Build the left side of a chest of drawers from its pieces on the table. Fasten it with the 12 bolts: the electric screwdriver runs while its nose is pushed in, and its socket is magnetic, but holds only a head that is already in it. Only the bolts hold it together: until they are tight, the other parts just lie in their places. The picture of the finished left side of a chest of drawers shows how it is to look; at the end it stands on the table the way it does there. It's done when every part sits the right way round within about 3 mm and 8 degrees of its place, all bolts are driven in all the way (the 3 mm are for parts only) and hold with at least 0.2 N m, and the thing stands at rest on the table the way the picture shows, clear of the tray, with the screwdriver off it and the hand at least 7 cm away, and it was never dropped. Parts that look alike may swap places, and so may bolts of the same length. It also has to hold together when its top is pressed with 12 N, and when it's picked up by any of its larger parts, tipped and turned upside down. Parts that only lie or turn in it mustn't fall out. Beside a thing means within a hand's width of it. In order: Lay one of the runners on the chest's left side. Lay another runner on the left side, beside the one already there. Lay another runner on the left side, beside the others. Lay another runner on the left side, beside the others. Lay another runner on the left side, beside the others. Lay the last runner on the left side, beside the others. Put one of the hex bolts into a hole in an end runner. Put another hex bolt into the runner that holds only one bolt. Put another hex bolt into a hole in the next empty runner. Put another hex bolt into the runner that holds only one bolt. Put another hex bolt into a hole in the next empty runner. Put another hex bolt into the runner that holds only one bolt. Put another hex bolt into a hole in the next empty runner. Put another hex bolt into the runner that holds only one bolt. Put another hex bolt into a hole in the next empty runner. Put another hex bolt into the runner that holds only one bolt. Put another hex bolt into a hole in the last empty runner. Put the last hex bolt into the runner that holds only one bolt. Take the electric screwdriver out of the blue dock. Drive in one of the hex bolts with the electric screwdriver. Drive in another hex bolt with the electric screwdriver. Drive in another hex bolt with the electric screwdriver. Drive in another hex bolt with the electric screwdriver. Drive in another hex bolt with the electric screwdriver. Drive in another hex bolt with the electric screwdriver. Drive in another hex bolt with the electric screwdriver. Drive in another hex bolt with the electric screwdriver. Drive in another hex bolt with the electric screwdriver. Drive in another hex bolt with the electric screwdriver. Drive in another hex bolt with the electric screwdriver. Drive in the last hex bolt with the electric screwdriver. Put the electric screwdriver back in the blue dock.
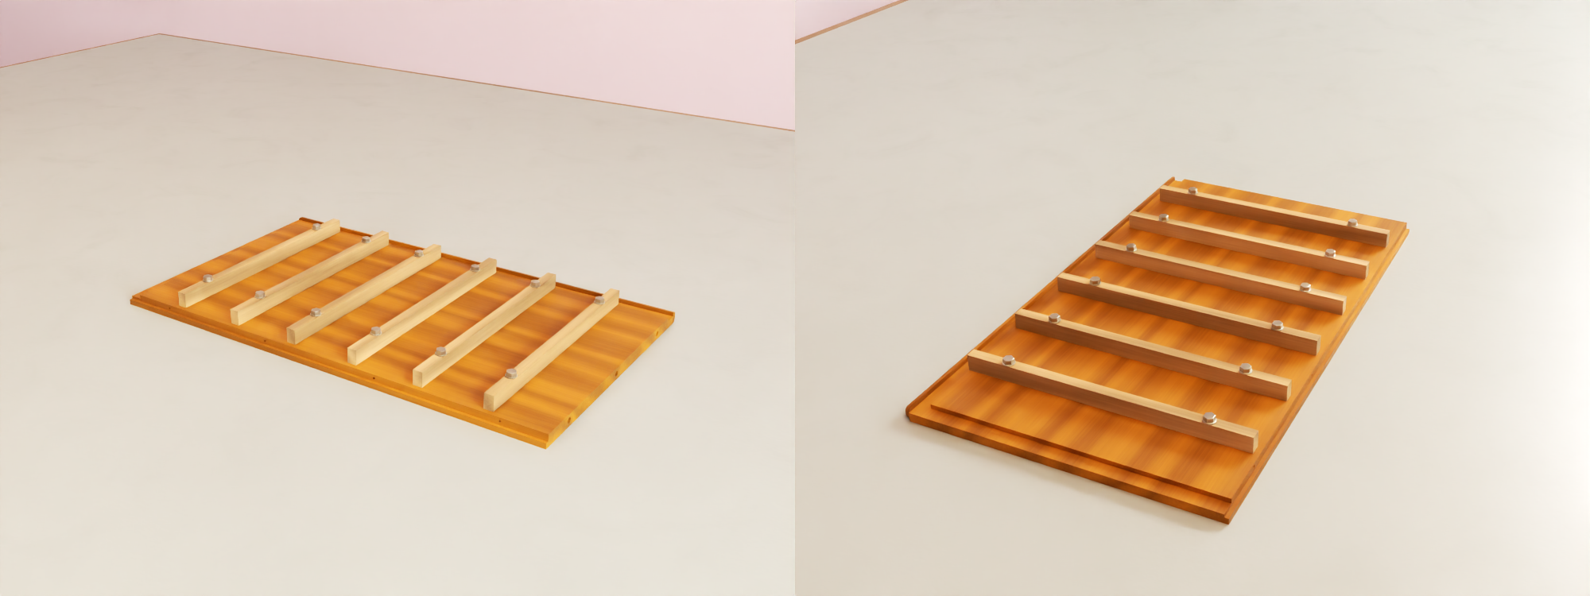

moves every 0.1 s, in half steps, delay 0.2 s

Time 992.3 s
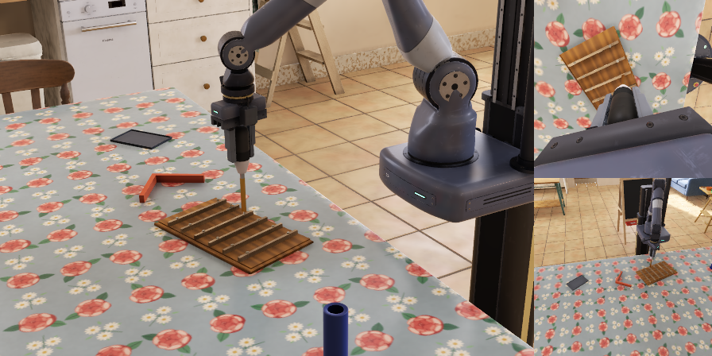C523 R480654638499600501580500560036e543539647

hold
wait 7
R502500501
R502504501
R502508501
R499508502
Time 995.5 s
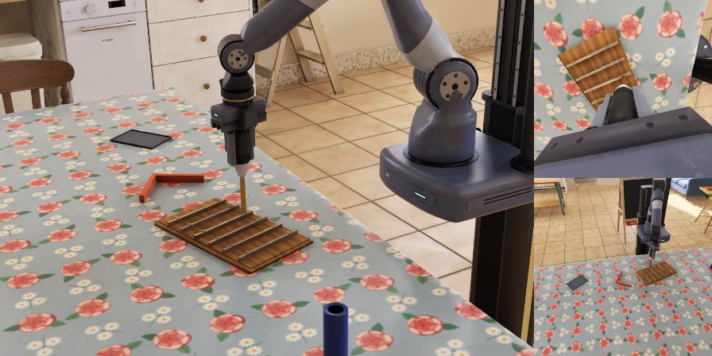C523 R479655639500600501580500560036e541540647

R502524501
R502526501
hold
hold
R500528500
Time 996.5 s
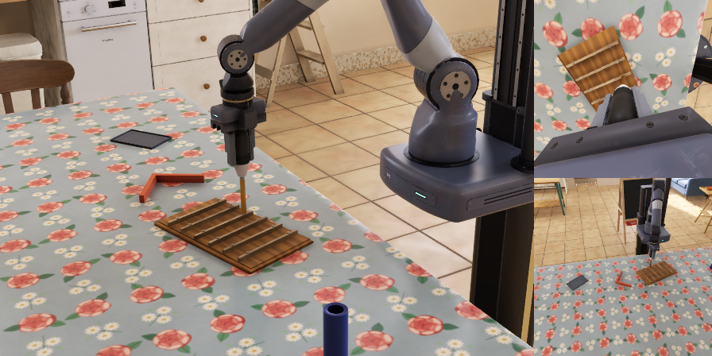C523 R479656639500600501580499560036e541540647

hold
hold
R502528501
hold
hold
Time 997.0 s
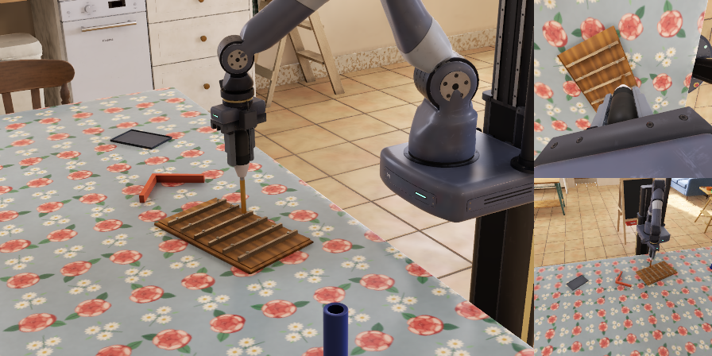C523 R479656639500600501580500560036e541540647

hold
hold
hold
hold
R502528501
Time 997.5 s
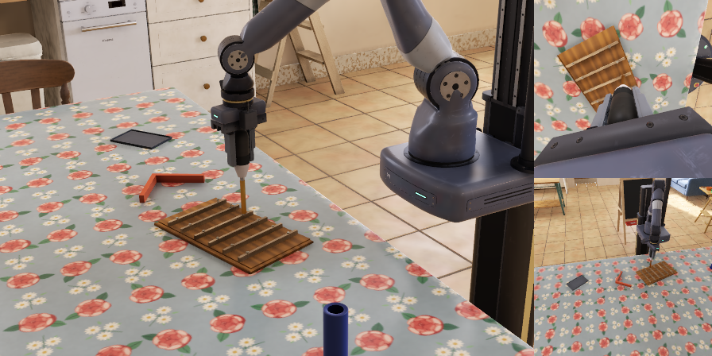C523 R479656639500600501580500560036e541540647

hold
hold
hold
hold
hold
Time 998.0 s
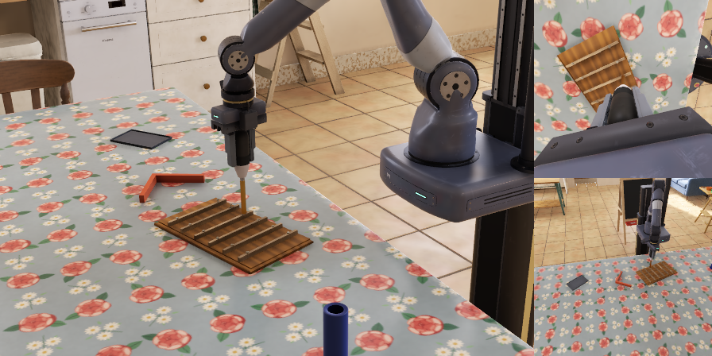C523 R479656639500600501580500560036e541540647

R502528501
hold
hold
hold
hold
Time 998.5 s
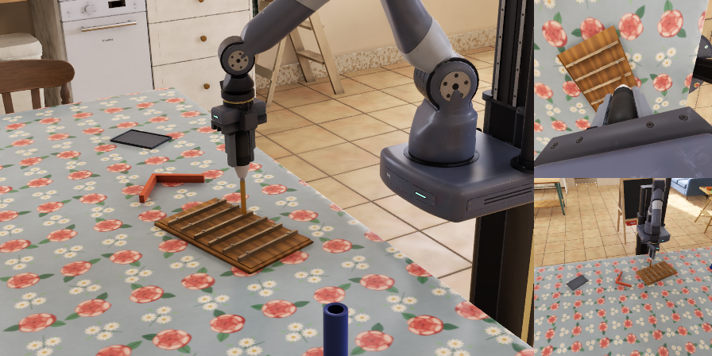C523 R479656639500600501580500560036e541540646

R502528501
hold
hold
hold
hold
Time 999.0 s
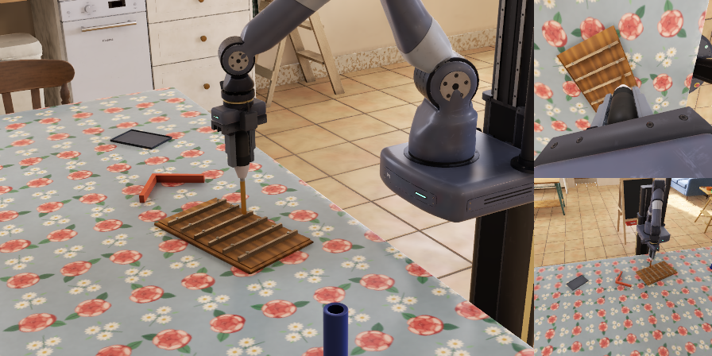C523 R479656639499600501580500561036e540540646

hold
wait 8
R500518500
R500512500
R502510501
hold
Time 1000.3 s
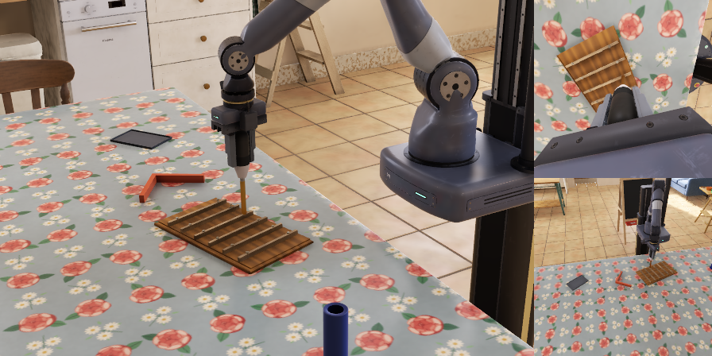C523 R479656639500600501580500560036e541540647

hold
hold
hold
hold
hold
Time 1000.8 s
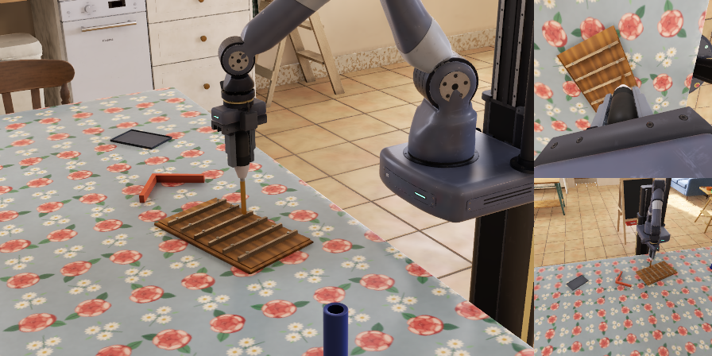C523 R479656639499600501580500560036e541540647

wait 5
R500508500
R498508499501500498500
R493506494506500493500
R488506491509500488500
R485508488510502486500
R485510488510502486500
R485512488512500487500
